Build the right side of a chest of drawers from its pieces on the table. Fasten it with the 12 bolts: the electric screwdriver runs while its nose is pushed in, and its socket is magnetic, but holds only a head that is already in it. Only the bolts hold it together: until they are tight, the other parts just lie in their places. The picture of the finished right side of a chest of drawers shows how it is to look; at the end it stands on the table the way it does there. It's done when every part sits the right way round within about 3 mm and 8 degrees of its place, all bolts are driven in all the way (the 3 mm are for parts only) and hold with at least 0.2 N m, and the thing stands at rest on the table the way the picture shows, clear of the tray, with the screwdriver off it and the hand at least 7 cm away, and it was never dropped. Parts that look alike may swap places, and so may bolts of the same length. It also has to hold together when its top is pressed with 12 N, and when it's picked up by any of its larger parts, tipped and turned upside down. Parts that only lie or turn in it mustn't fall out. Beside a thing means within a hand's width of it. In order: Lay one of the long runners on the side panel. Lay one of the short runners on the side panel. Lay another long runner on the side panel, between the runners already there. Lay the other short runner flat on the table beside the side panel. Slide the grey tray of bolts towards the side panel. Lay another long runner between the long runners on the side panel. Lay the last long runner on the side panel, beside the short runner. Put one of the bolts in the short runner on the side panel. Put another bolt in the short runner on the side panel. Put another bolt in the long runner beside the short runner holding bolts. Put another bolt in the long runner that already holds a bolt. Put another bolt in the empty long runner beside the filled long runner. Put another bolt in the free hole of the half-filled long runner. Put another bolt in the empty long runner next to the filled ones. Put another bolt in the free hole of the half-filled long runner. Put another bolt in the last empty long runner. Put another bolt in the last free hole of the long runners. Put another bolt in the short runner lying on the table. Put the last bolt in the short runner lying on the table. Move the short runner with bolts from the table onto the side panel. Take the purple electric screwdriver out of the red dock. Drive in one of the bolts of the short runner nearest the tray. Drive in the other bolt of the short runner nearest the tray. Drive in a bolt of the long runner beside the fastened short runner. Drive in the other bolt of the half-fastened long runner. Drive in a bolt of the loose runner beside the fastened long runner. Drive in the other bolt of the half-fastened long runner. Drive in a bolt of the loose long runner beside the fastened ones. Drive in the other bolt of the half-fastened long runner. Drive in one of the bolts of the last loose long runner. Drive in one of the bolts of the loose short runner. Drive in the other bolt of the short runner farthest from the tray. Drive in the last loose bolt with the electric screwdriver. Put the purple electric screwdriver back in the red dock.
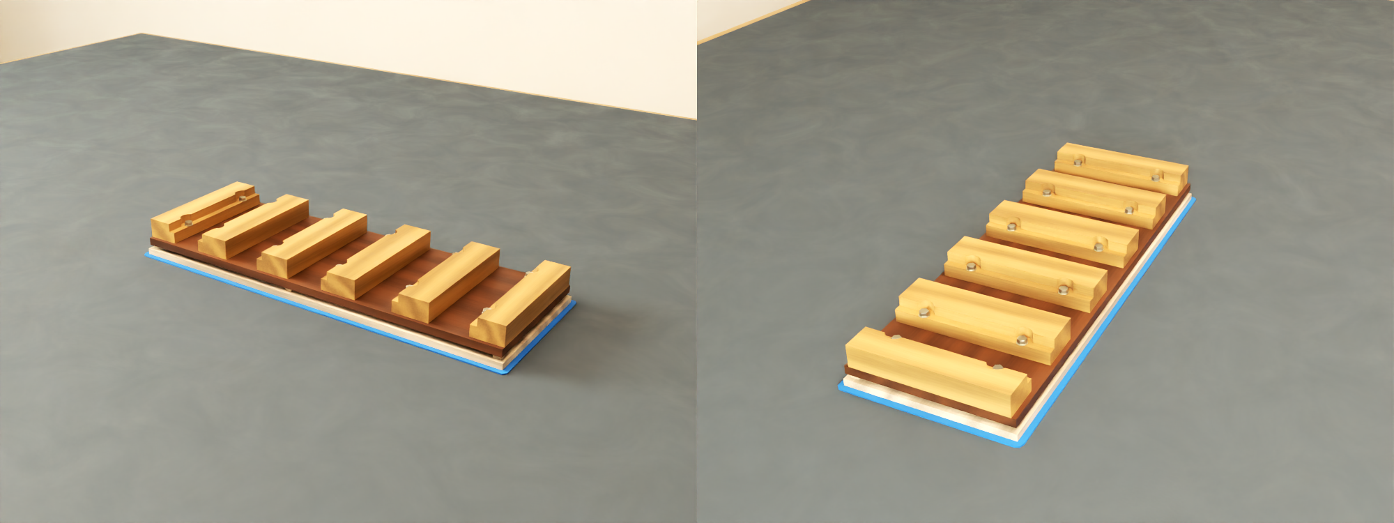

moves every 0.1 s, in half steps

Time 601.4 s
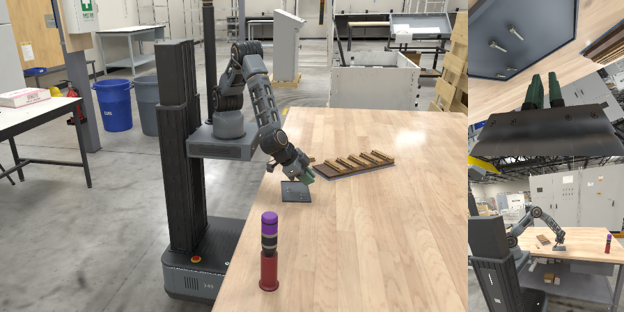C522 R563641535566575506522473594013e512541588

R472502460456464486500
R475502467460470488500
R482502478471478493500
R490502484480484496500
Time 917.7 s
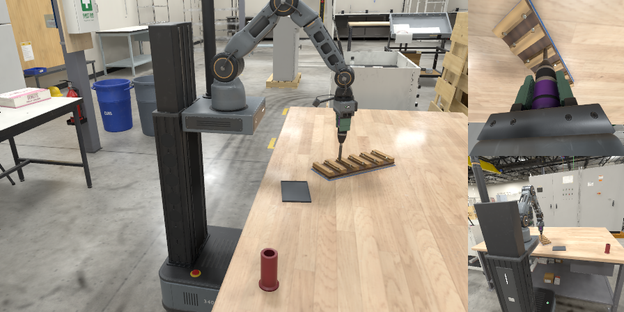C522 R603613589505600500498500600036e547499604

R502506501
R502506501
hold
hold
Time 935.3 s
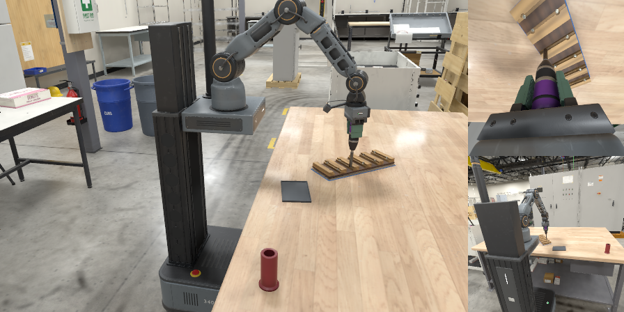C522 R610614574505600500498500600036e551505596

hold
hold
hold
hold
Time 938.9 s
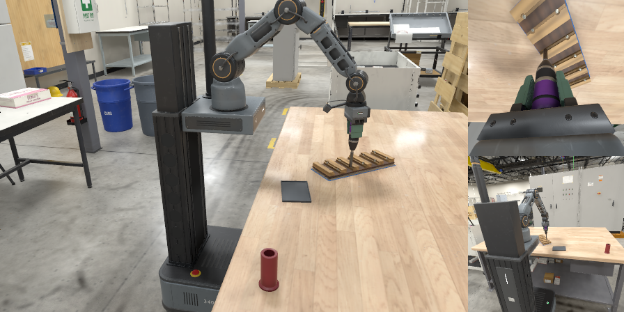C522 R610614574505600500498500600036e551505596

hold
R502500501
R502480499
R502462499
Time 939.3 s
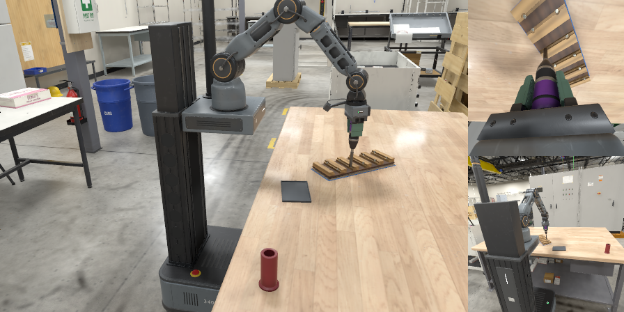C522 R610612574505600501498499600036e550505596

R502462499
R502472501
R508490502
R518496503
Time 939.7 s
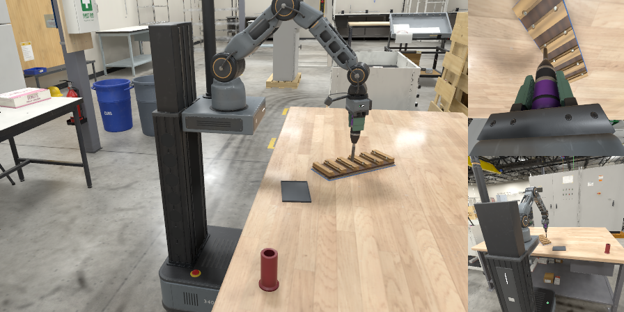C522 R610608574506600501498499600036e548502597

R531500507
R543500511
R547502510
R544502507
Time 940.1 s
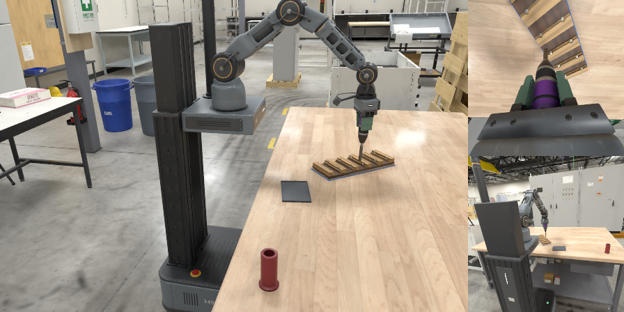C522 R619608576505600501498499600036e552506598

R532500506
R522498505
hold
R502498501
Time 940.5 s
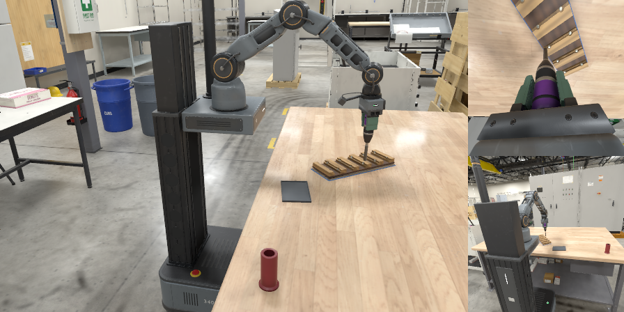C522 R623608577506600501498500600036e555510598

hold
hold
hold
R500498500
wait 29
R501500502
R502502507
R501504511
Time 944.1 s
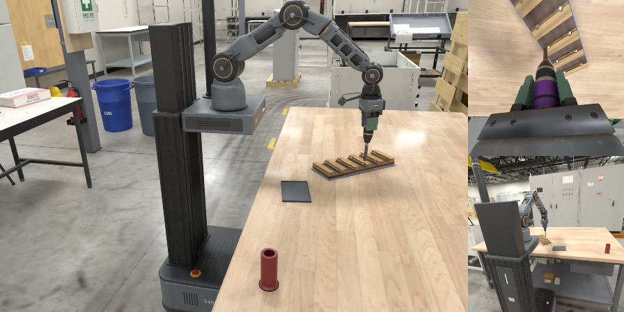C522 R624609577506600501498499600036e555510599

R501506511
R501508511
R501508509
R501504504
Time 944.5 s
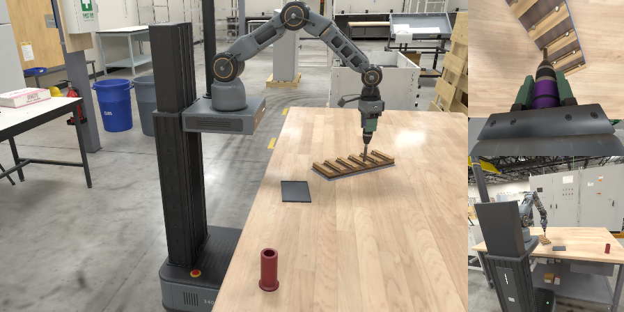C522 R624611579506600501498500600036e556510599

R499502502
R498502499
hold
R498504501
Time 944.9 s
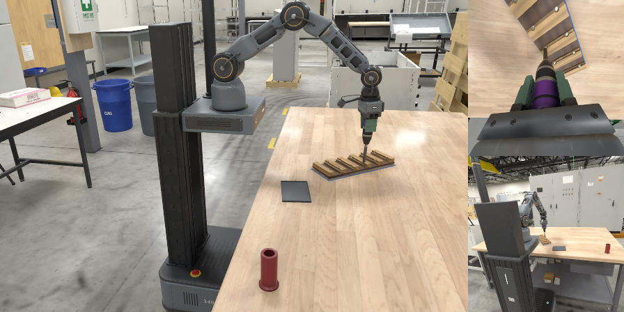C522 R624611580506600501498500600036e556511599

R498504501
R498504501
hold
hold
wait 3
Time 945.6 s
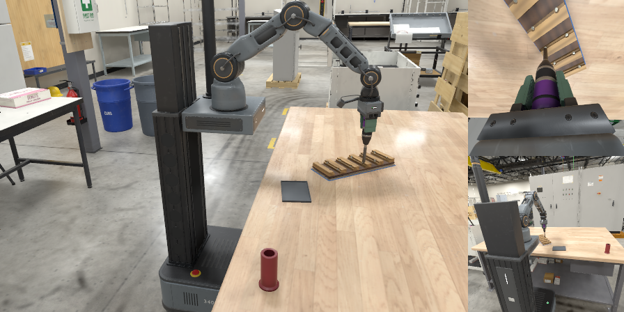C522 R623611580506600500498500600036e556510600

hold
hold
hold
hold
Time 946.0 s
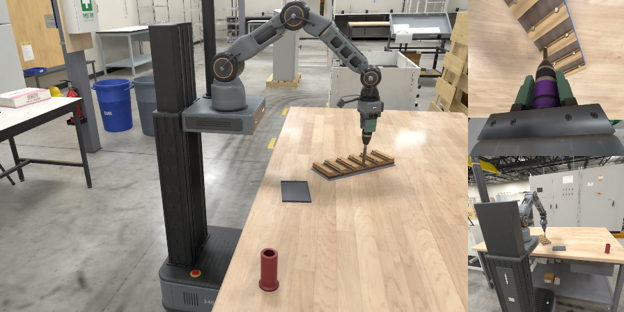C522 R623611580506600500498500600036e556510600

hold
hold
hold
hold
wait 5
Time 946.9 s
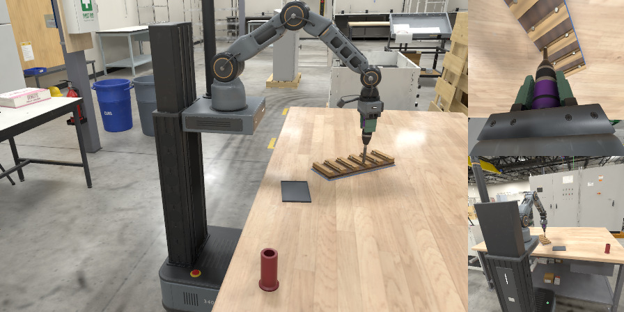C522 R623611580506600500498500600036e556510600

R500500500
R500498500
R500496500
R500494500
R500492500
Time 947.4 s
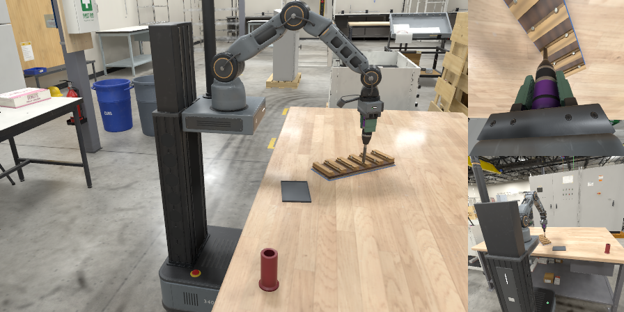C522 R623611580506600501498499600036e556510600

hold
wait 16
R500498500
R500500500
R500502500
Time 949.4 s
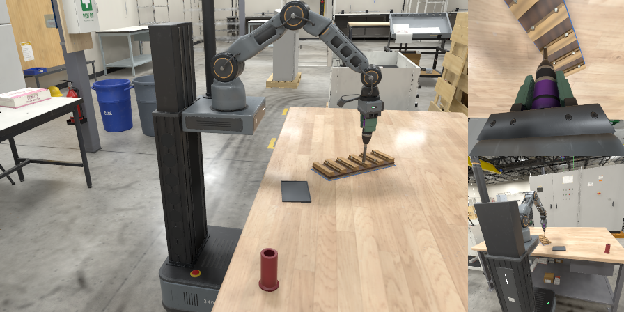C522 R623611580506600501498499600036e556510600

R500504500
R498502499
R498502499
hold
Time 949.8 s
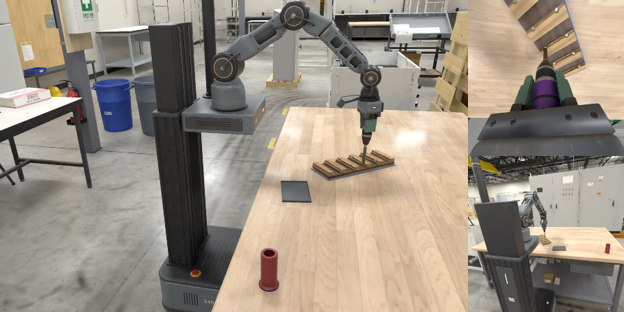C522 R623611580506600501498499600036e556510599

hold
R498504499
hold
hold
hold
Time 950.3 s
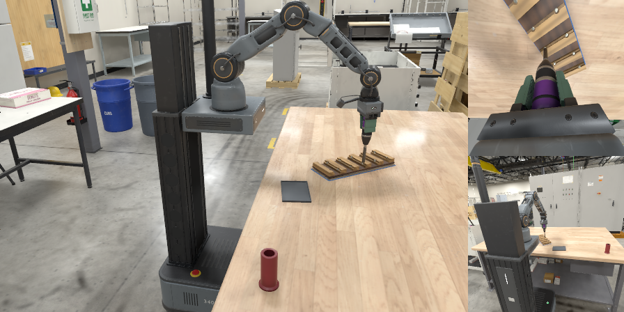C522 R623611580506600501498499600036e556510599

hold
hold
hold
hold
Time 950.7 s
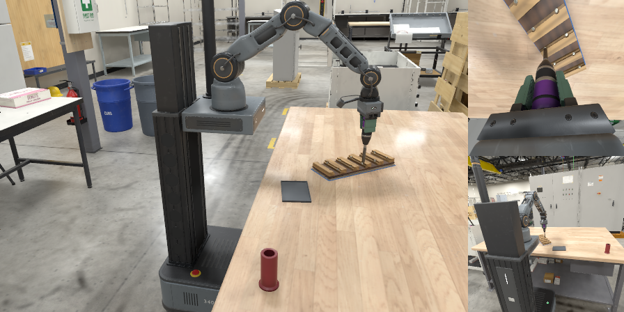C522 R623611580506600501498499600036e556510599

hold
hold
hold
hold
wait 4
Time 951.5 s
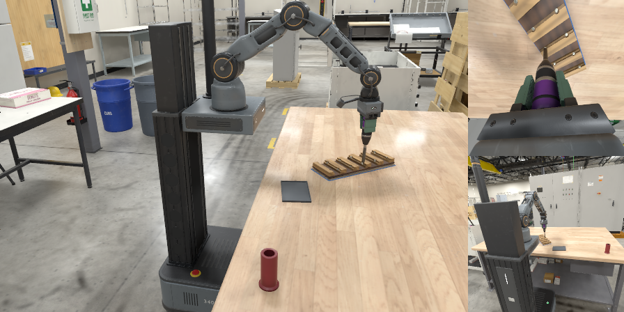C522 R623611579506600501498500600036e556510599

hold
R500504500
R500506500
R500508500
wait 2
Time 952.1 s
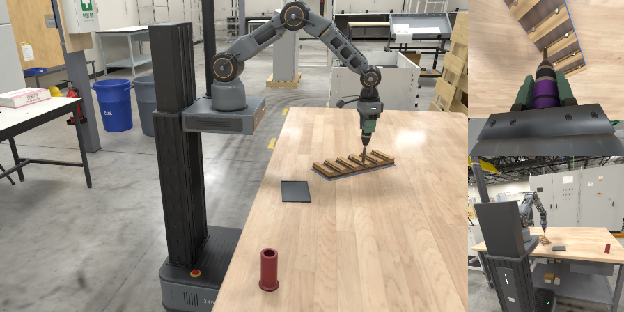C522 R623612579506600501498500600036e556511599

R502508501
hold
hold
hold
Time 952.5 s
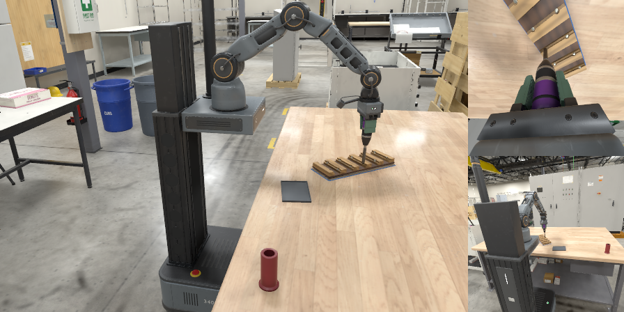C522 R623612580505600501498500600036e556511599

R500506500
R500508500
hold
hold
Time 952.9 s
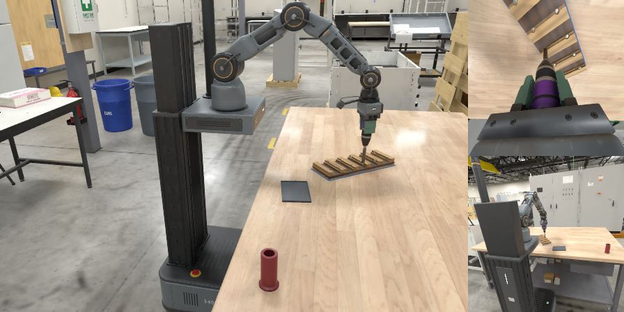C522 R623613580505600501498500600036e556511599

hold
R502508501
hold
R502508501
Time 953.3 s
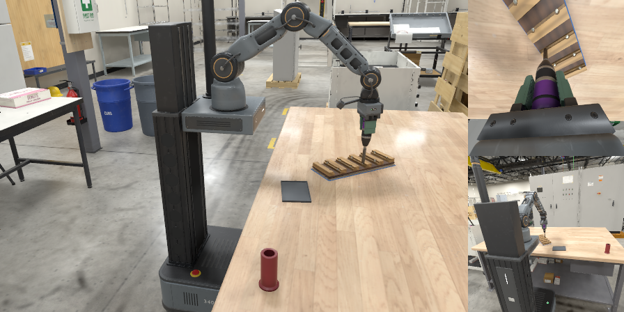C522 R623613580505600501498500600036e557511599

hold
R500508500
hold
R500508500
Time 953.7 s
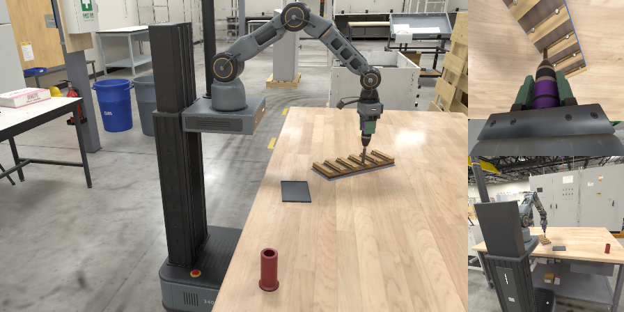C522 R623613580505600501498500600036e557511599

R502508501
hold
R502508501
hold
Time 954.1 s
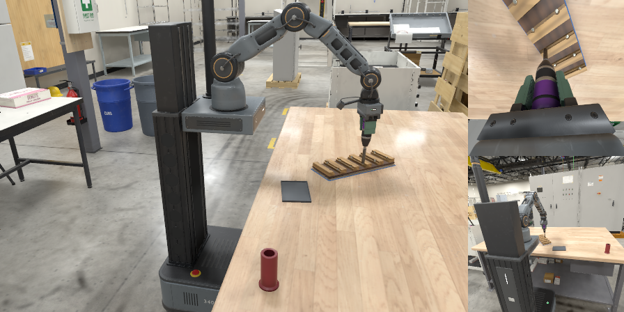C522 R623613580505600501498500600036e557512599

hold
R500508500
hold
R502508501
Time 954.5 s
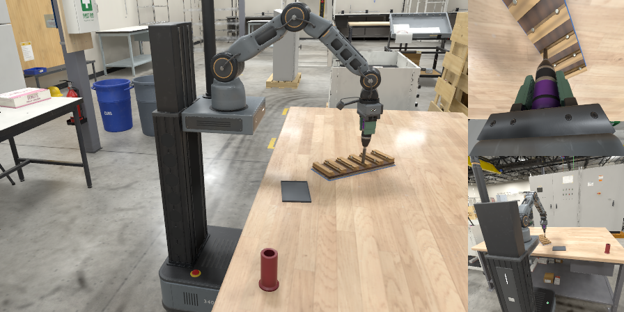C522 R623613580505600501498500600036e557511599

hold
R502508501
hold
R500508500
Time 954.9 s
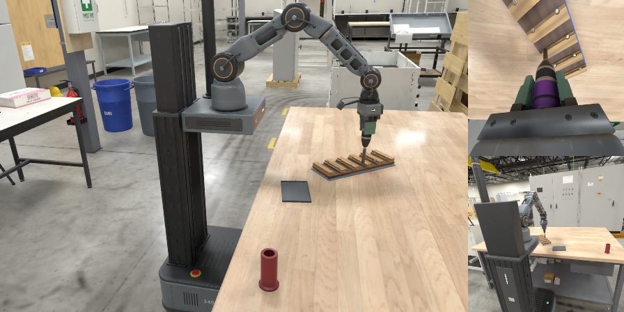C522 R623614580505600500498500600036e557512599

hold
hold
R502508501
hold
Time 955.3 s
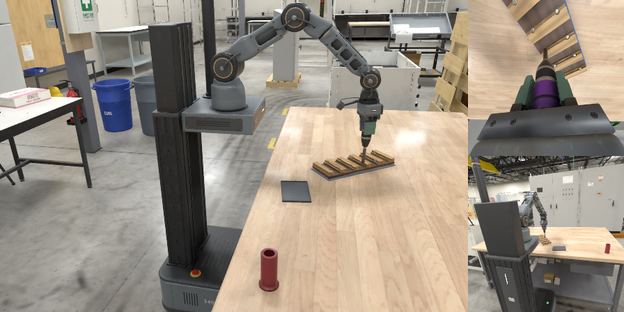C522 R623614580505600501498500600036e557512599

hold
R502508501
hold
hold
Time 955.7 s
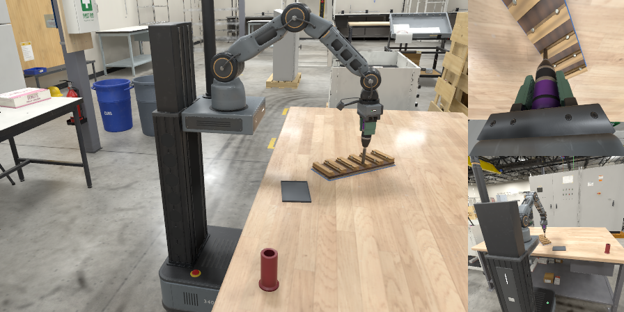C522 R623614580505600500498500600036e557512599

hold
R500508500
hold
hold
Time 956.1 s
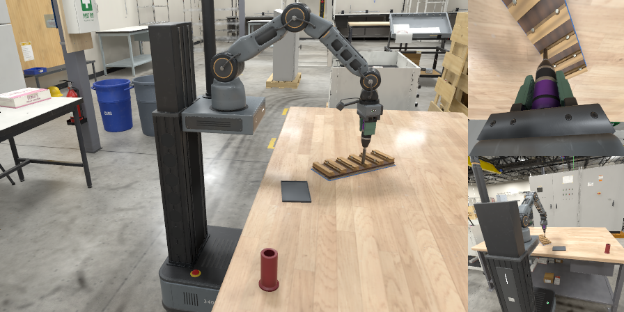C522 R623614580505600500498500600036e557512599

R502508499
hold
hold
hold
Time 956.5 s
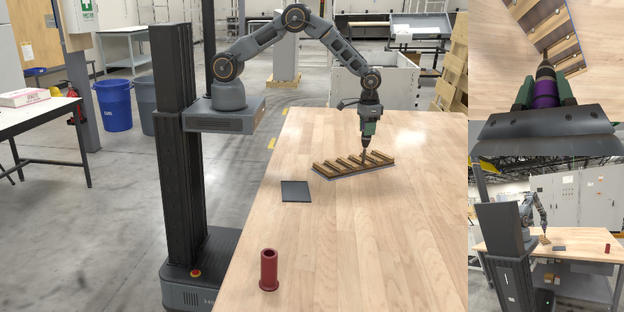C522 R623614579505600501498499600036e557512599

R502508501
hold
hold
hold
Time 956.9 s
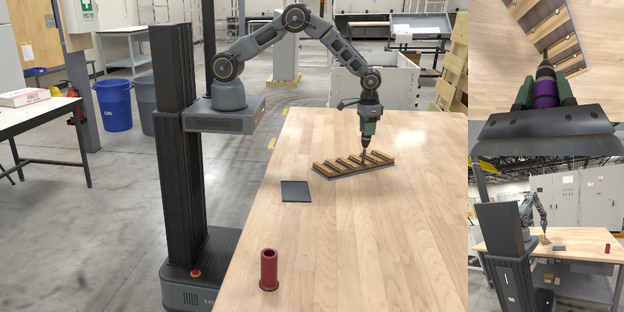C522 R623614580505600501497499600036e557512599

hold
hold
hold
hold
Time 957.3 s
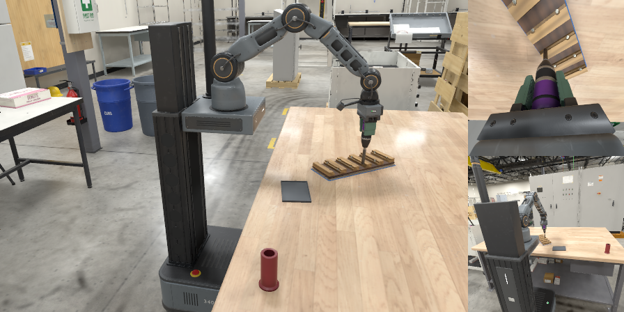C522 R623614580505600501498499600036e557512599

hold
hold
hold
hold
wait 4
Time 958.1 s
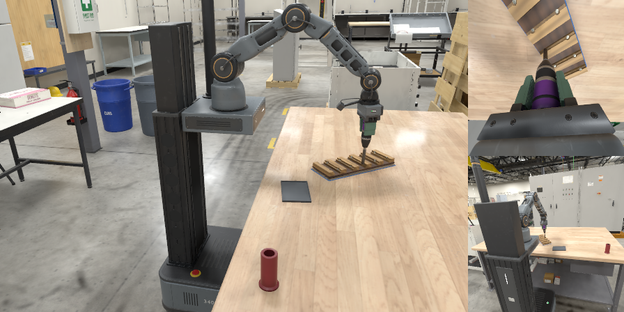C522 R623614580505600501498499600036e557512599

R502490501
R502468501
R500462500
R499466502
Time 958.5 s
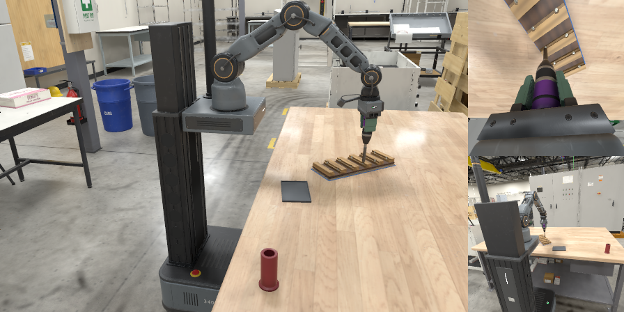C522 R623611580505600500498500600036e555509600

R496484505
R495494511
R489498522
R482498532
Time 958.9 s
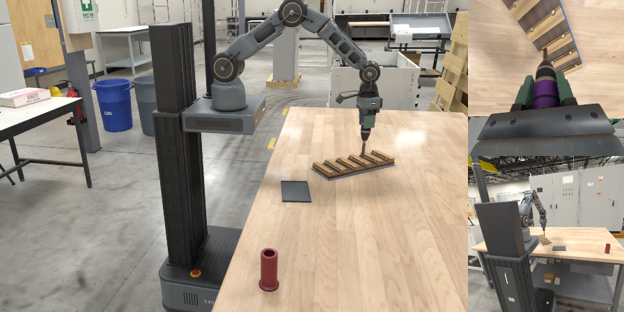C522 R622608582506600501498500600036e554507601

R477500541
R478498544
R483498536
R488498526
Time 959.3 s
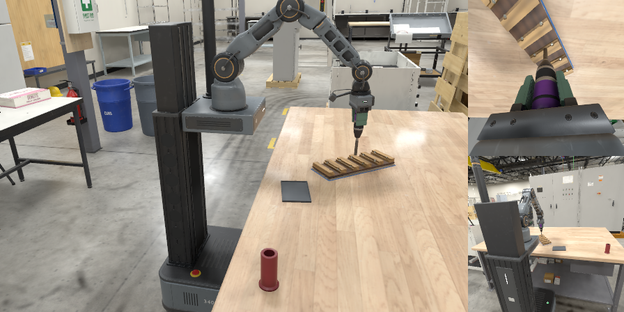C522 R618608590506600500498500600036e552503605

R492500512
hold
hold
hold
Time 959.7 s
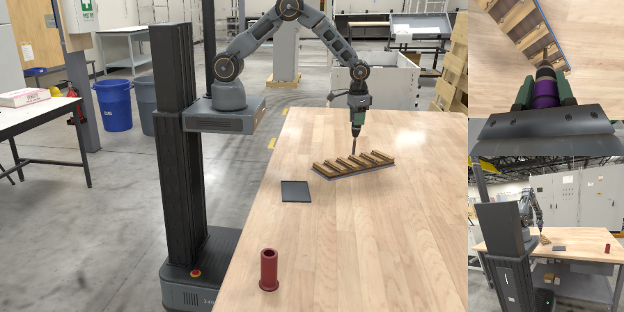C522 R617608592506600501498500600036e552503606

hold
hold
hold
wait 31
R499500504
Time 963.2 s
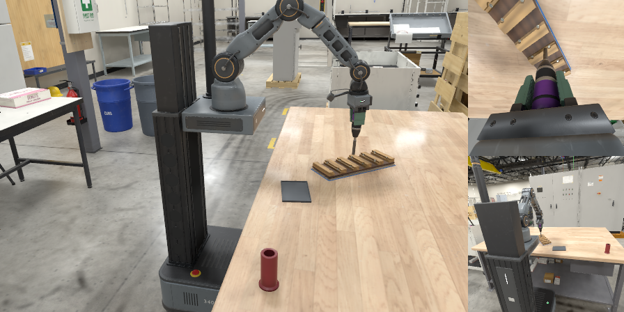C522 R617608592506600501498500600036e552503606

R500502506
R499506510
R499508510
R499508510
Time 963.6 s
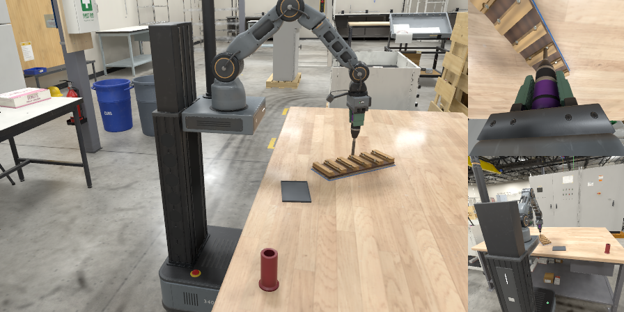C522 R617610594506600501498500600036e552503606

R500508508
R499506504
R498504499
R500502500
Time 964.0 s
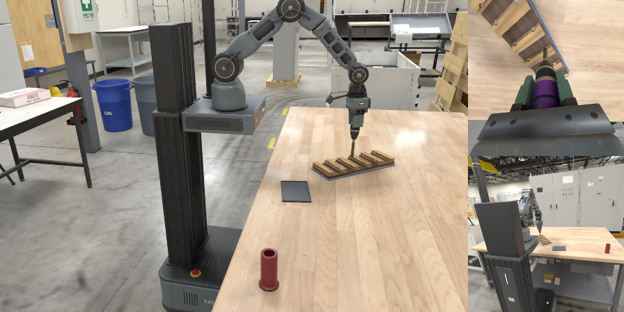C522 R617611595506600501498499600036e553504607

R500502500
hold
R500498500
R500498500499500498500
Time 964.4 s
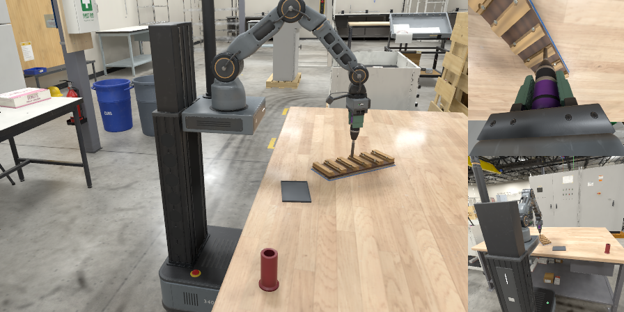C522 R617612595505600501498499600036e553504607

hold
hold
hold
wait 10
R502500501
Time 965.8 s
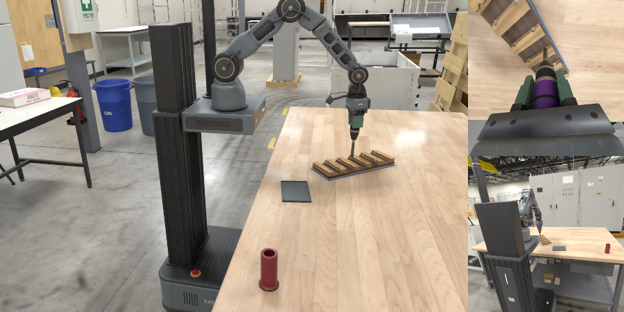C522 R617612595506600500498500600036e553504607

R502504501
R502508501
R501510498
hold
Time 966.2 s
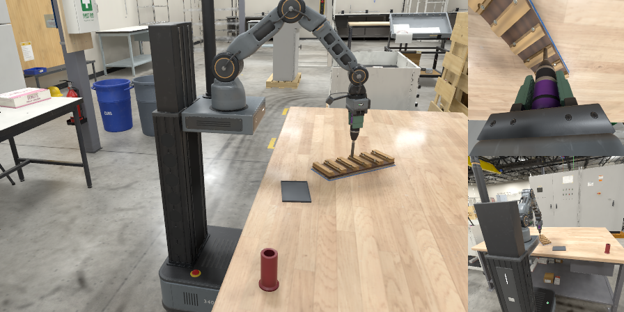C522 R617612595505600500498500600036e553505607

hold
hold
R502508501
hold
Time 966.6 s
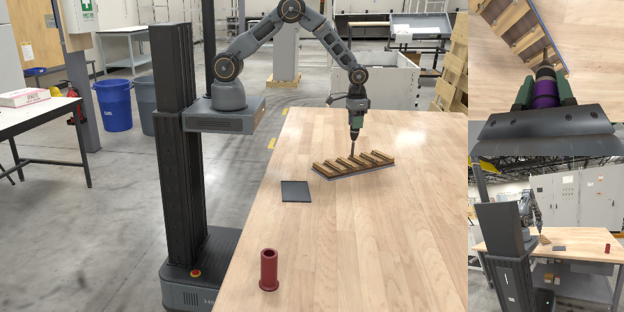C522 R617613595505600501498500600036e554505607

hold
R500508500
hold
hold
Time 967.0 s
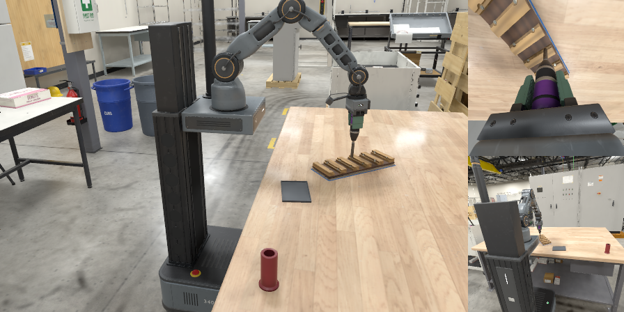C522 R617613595505600500498500600036e554505607

R502508499
hold
hold
hold
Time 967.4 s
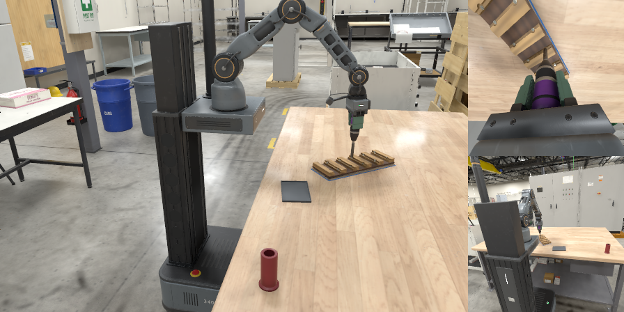C522 R617613595505600500498500600036e554505607

R502508501
hold
hold
R501508498
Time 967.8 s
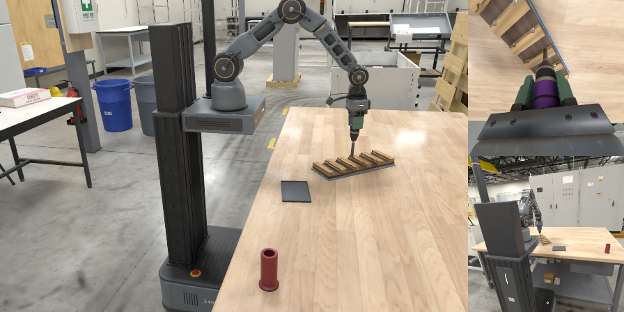C522 R617613595505600500498500600036e554505607

hold
R502510499
hold
R502508501
